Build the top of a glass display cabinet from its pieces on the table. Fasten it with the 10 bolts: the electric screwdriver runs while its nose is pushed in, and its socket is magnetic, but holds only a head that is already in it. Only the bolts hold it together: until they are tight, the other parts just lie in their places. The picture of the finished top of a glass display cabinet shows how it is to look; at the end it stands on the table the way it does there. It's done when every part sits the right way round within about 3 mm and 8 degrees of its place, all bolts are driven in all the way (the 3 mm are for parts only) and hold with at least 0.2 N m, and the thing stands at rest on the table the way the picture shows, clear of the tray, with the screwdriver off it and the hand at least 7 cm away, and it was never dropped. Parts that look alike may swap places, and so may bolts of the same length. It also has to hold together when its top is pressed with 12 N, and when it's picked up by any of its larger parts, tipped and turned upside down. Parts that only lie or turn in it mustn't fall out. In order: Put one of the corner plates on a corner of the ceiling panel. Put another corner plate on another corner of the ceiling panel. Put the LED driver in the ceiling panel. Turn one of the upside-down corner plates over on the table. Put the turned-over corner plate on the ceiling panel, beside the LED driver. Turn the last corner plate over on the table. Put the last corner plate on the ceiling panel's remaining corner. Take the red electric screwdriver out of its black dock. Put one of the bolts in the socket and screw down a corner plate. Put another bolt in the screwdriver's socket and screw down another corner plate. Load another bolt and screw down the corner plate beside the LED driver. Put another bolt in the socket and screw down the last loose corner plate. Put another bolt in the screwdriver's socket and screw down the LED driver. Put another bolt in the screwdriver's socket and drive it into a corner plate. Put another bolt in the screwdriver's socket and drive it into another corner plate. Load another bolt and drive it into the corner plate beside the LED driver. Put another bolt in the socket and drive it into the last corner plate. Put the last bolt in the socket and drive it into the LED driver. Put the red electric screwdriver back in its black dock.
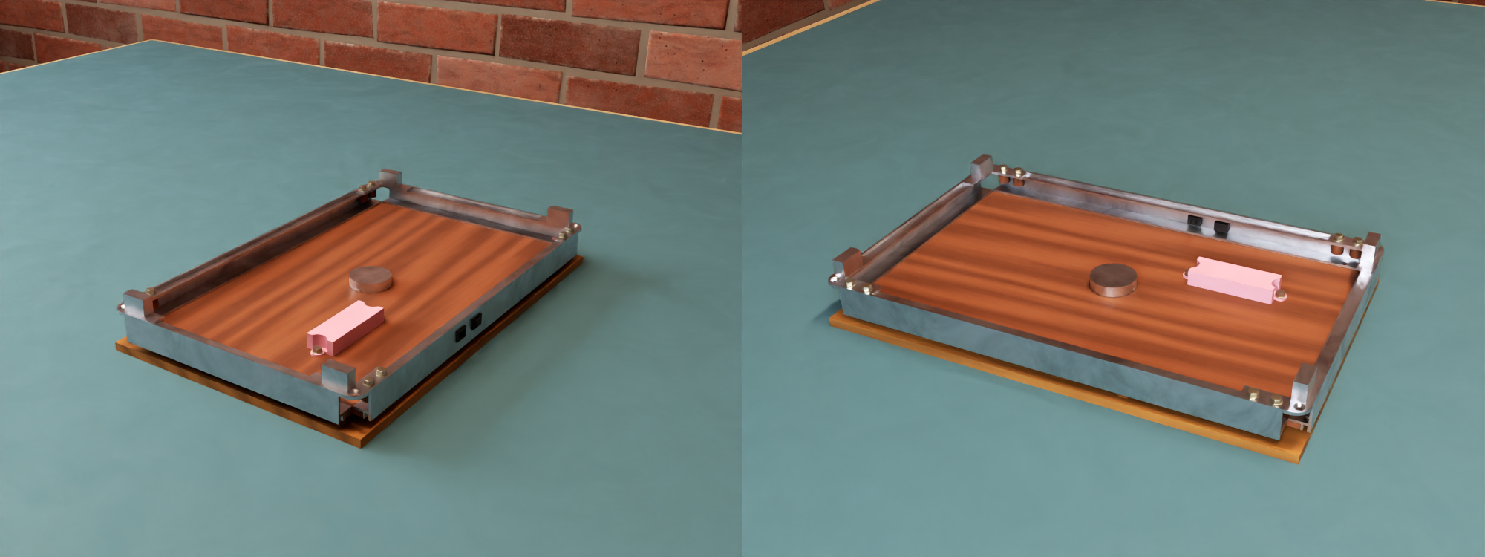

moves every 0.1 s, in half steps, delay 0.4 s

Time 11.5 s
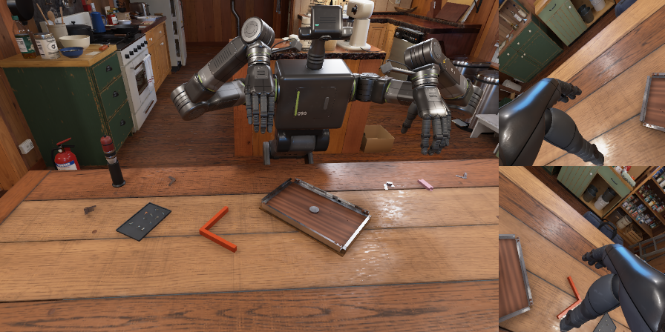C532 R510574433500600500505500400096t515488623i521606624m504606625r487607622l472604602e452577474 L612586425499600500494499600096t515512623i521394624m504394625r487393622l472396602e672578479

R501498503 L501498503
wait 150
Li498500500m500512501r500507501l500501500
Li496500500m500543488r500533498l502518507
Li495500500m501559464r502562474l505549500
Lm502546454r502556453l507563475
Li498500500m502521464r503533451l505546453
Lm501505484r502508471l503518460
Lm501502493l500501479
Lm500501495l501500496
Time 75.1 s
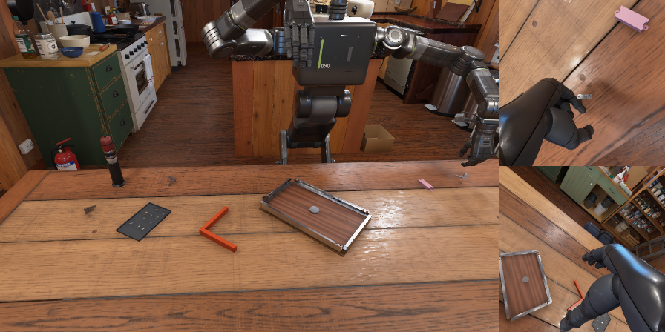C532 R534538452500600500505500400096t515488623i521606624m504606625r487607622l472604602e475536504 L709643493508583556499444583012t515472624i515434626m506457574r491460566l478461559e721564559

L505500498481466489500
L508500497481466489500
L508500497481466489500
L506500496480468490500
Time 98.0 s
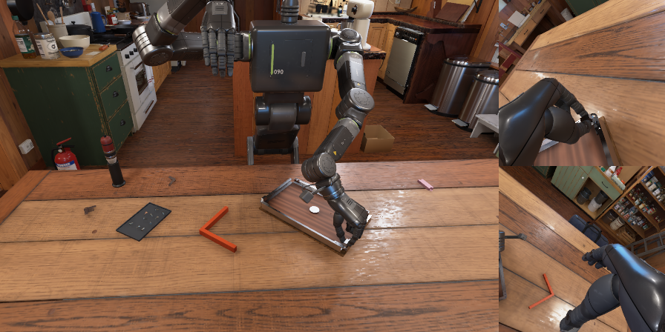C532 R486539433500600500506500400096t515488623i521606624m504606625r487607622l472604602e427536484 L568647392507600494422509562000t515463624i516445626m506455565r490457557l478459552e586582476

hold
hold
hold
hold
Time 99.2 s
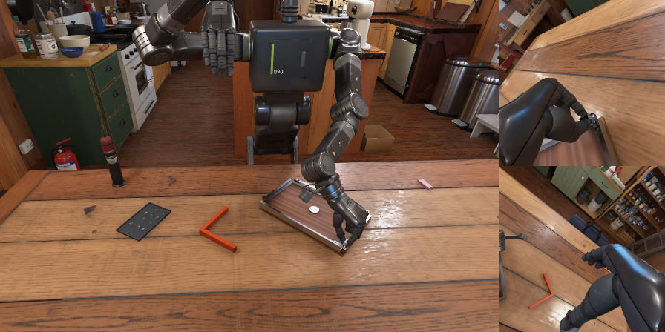C532 R486539433500600500506500400096t515488623i521606624m504606625r487607622l472604602e427536484 L567647391506600494422509562000t516460623i517447625m506455565r490457557l478459552e583587479

Lt500506500i499493499m500500501r500500501l500500501
Lt500507500i499489499m500500502r500502504l500501504
Lt499506501i498488500m500503505r500502506l500502505
Li499493501m500502505r500502507l500502505
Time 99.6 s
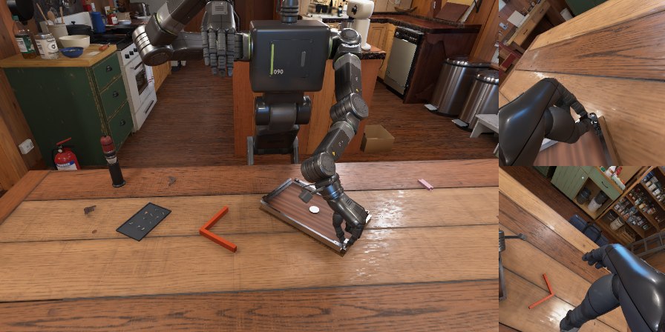C532 R486539433500600500506500400096t515488623i521606624m504606625r487607622l472604602e427536484 L567648392506600494422509562000t516461623i516445625m506455565r490457557l478459552e583587479

L502494501t500502501i500499501m500500503l500501504
L501476503t500501500i500502500m500500502
L501456503t500501500m500500502r500500501e523488489
L502442501m500500502r500500501
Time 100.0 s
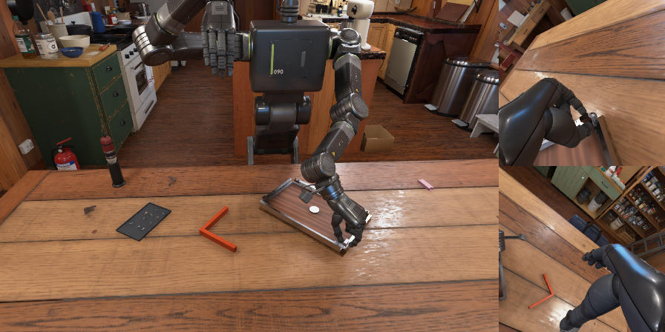C532 R486539433500600500506500400096t515488623i521606624m504606625r487607622l472604602e427536484 L567648392506600494422509562007t515468624i516436625m506456567r490459560l478460555e583587479

L504444500i500501500m500500502e526472483
L502460501m500500502
Lm500500502
hold
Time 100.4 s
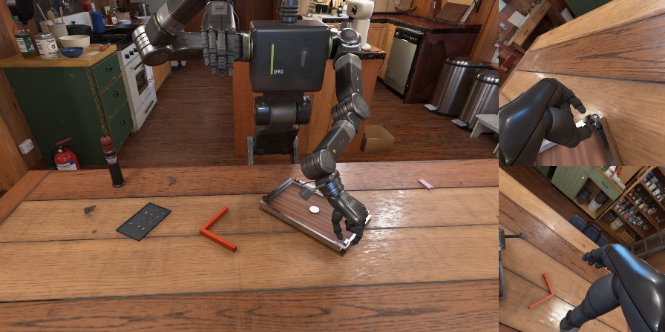C532 R486539433500600500506500400096t515488623i521606624m504606625r487607622l472604602e427536484 L567644392506600494422509562009t515470624i515435625m507457571r490460565l478461559e585587479

Lm500499501
hold
hold
hold
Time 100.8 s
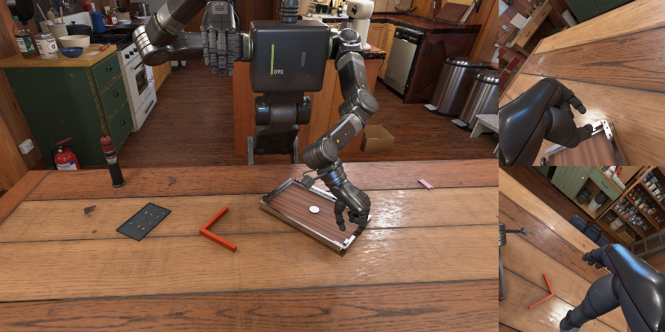C532 R486539433500600500506500400096t515488623i521606624m504606625r487607622l472604602e427536484 L567636392506600494422509562009t515470624i515435625m507457573r490460566l478461559e589583476

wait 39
L505498504500502500500t500503500i500498500
L515498511500508500500i500497500
L528498520500518500500
L546496529502528501500
L558496537502536501500
L563496539501540503500e622518536
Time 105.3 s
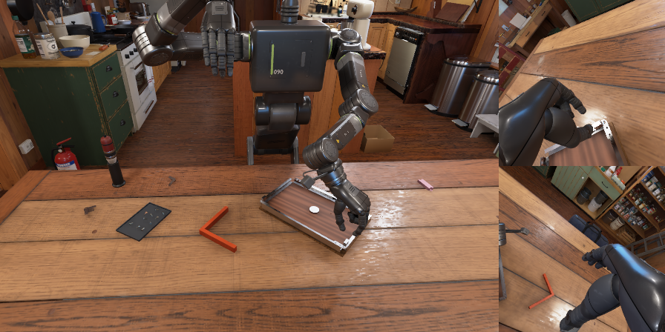C532 R486539433500600500506500400096t515488623i521606624m504606625r487607622l472604602e427536484 L567636392506600494422509562010t515471624i515435625m507457574r490460566l478461559e589583476

L562498541501540503500
L562498541502540501500
L560498542502540501500
L561496540502542501500
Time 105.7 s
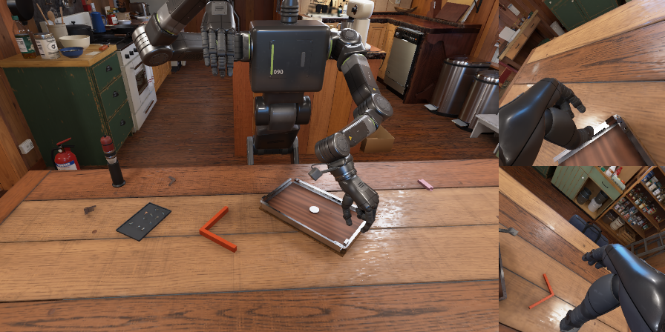C532 R486539433500600500506500400096t515488623i521606624m504606625r487607622l472604602e427536484 L575636396505600494434508574014t515473624i515433625m507457574r490460566l478461559e606589480

L562496541502542501500
L562496541502542501500
L562498543504540502500e584472556
L561496540502540501500
